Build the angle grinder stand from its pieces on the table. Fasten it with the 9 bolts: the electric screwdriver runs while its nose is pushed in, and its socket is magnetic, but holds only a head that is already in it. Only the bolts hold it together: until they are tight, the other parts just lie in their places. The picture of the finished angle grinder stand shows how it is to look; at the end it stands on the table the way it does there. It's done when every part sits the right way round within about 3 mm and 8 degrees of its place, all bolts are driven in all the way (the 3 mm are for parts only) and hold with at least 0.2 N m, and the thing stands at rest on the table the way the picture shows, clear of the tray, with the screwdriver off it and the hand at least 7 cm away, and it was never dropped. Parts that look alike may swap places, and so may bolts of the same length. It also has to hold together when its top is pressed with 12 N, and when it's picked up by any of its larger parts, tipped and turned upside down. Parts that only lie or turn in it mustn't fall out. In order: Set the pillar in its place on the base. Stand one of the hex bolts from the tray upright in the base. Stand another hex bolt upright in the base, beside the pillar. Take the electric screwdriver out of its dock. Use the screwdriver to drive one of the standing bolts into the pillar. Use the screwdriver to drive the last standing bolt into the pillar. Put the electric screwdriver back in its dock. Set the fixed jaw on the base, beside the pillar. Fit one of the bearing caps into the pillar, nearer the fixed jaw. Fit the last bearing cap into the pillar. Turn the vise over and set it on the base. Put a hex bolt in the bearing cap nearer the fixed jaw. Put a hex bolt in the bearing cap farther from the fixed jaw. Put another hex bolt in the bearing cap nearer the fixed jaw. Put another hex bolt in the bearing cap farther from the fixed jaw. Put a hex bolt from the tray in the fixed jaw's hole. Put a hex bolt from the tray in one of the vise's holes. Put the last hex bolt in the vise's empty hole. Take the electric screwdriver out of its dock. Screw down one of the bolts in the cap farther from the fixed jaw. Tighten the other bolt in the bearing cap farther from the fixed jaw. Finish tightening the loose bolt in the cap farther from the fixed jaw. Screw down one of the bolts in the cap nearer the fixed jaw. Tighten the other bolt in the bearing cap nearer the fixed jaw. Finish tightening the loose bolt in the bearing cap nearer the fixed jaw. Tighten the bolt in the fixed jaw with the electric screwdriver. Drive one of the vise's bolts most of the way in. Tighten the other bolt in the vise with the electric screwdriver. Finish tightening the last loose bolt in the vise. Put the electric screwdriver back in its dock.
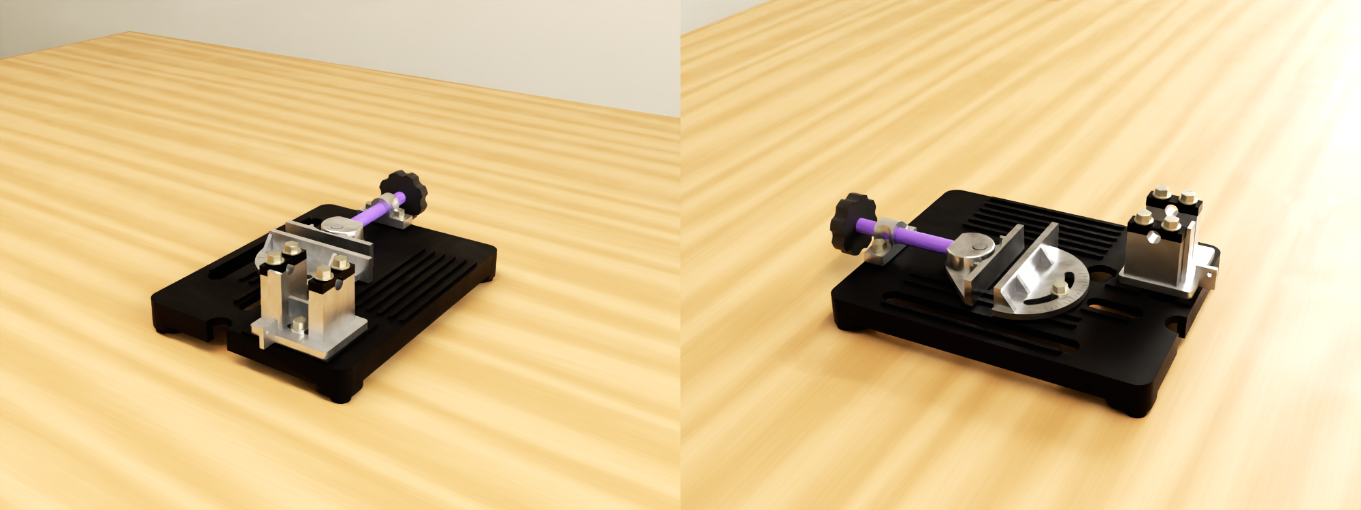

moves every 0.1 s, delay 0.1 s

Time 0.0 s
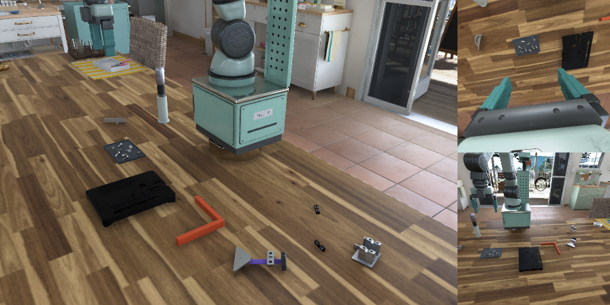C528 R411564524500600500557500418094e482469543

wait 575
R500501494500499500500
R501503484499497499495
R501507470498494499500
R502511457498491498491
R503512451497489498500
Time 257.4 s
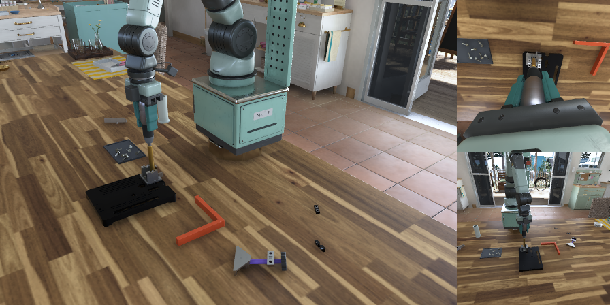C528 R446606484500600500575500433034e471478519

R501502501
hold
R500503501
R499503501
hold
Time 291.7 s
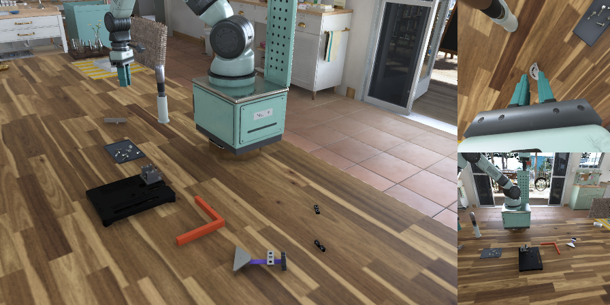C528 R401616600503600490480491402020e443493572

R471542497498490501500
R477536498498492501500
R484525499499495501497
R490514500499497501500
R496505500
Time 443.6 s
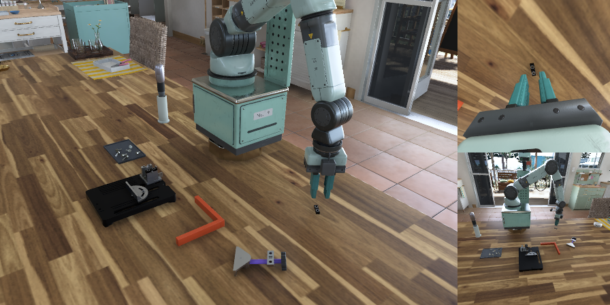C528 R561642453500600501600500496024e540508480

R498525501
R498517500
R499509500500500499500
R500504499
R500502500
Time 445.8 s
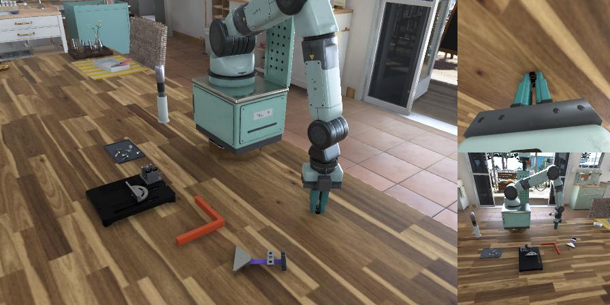C528 R561652453501600501600499496010e542517476

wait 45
R501498500
R501489500
R500480500
R497473498500501500500
R490473496500502500500
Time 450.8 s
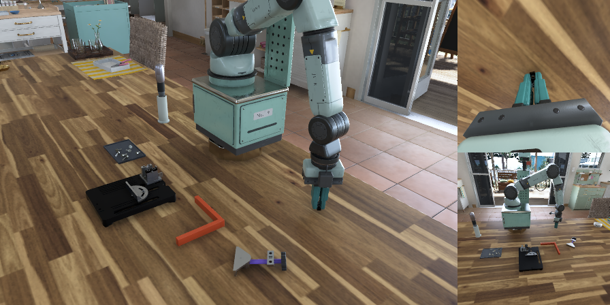C528 R561648453501600500600499496010e541514477

R478478491500504500500
R465485489501507501500
R454488487500509500500
R447488487500510500500
R444489489500511500500
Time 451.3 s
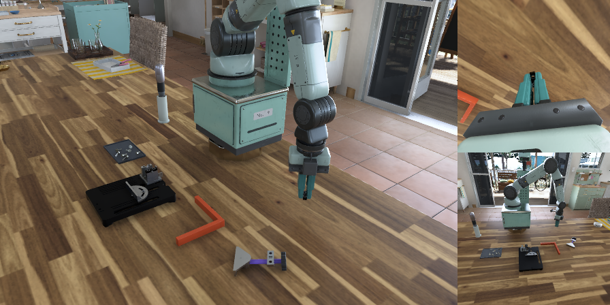C528 R548637449501600500599499487010e530505479

R445491492500511501500
R445493495500511501500
R445494498500511500500
R445495501500510500500
R443495503500511500500
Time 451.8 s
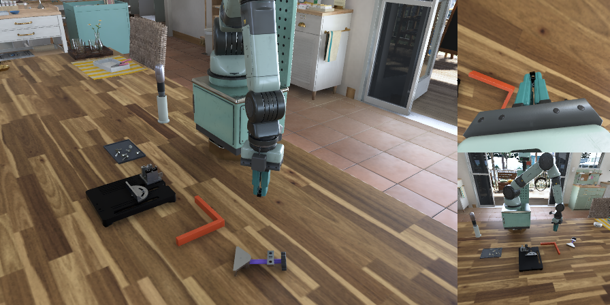C528 R519633446501600500595499468010e510500478

R444495506501511500500
R444495510501512500500
R445495515500512500500
R445494518500512501500
R446495521500511501500
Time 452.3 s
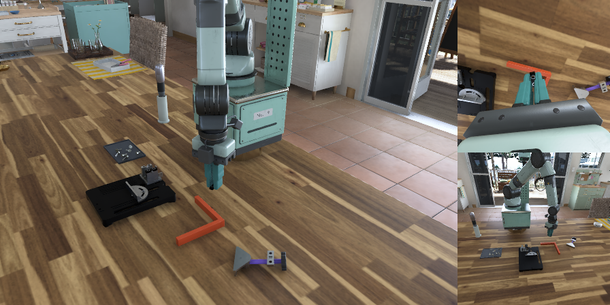C528 R490630450501600500586499449010e490496482

R449496523500511500500
R449497525500512500500
R449498528500512500500
R451500532501512500500
R453502536501513500500
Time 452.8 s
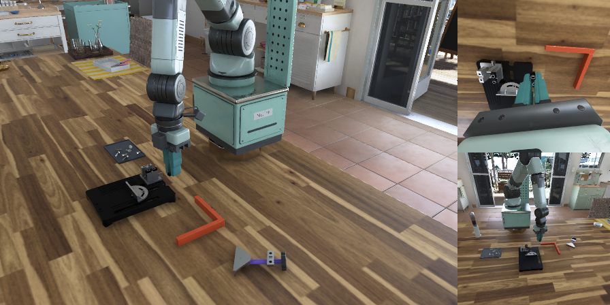C528 R462628463501600500573499432010e473494492

R460502537500512501500
R465503538500511501500
R475504533500509500500
R485506523500506500500
R493510513
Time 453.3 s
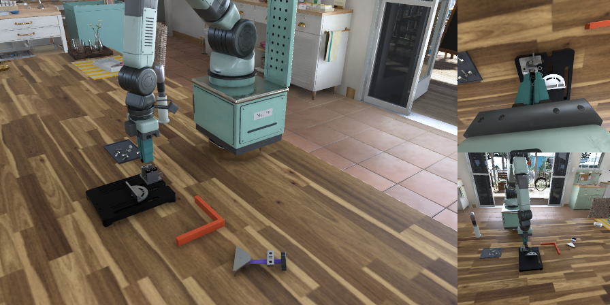C528 R442630484501600500557500418010e457494504

R497512505500501500500
R499508501
hold
hold
hold
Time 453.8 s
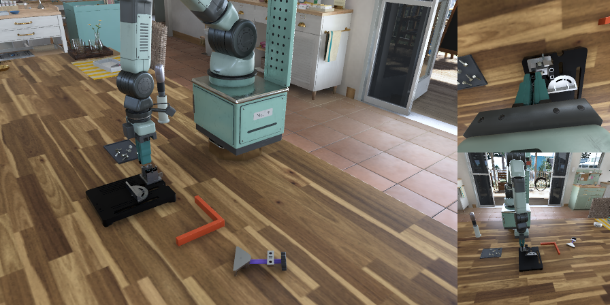C528 R441634486501600500556500417010e455496503

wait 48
R501502500
R502505499
R503508499
R502507500
R501505501
